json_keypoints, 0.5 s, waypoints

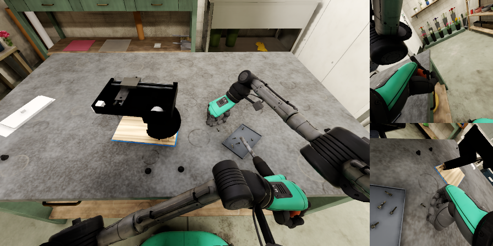R 558 -143 14, 1 -3 -100, -26 96 -3, 0, tips 17 37 106, 18 57 108, 7 43 74, -10 40 66, -21 39 59. L 201 -241 107, -16 -30 -94, -19 95 -26, 0, tips 36 -65 102, 20 -36 71, 5 -35 70, -9 -31 65, -22 -31 60. Base. Camera 136 -1 533, 64 -1 -77, -1 -100 0
{"right": {"points": [556.8, -139.2, 134.4, 560.2, -152.7, 14.8, 555.0, -133.4, 14.1], "thumb": [17.2, 37.1, 106.0], "index": [18.5, 56.8, 107.9], "middle": [6.6, 43.2, 73.5], "ring": [-9.8, 40.3, 65.8], "little": [-21.0, 39.4, 59.4]}, "left": {"points": [220.7, -205.3, 219.6, 199.6, -231.2, 104.0, 203.4, -250.1, 109.2], "thumb": [36.2, -65.4, 101.9], "index": [19.5, -35.9, 70.8], "middle": [5.5, -35.0, 69.9], "ring": [-8.6, -31.0, 64.8], "little": [-22.0, -31.5, 60.0]}, "base": [0.0, 0.0, 0.000]}

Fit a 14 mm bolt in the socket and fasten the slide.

{"right": {"points": [556.7, -139.4, 134.4, 560.2, -152.8, 14.8, 554.9, -133.6, 14.1], "thumb": [17.3, 37.6, 106.0], "index": [18.3, 56.6, 107.7], "middle": [6.6, 43.3, 73.7], "ring": [-9.9, 40.3, 65.7], "little": [-21.4, 39.3, 59.1]}, "left": {"points": [217.9, -230.7, 159.0, 201.1, -257.8, 42.9, 205.6, -276.6, 48.3], "thumb": [33.7, -71.2, 98.5], "index": [22.5, -42.9, 55.8], "middle": [4.5, -44.0, 54.9], "ring": [-9.2, -41.1, 53.9], "little": [-22.4, -41.5, 48.1]}, "base": [0.0, -0.1, 0.000]}
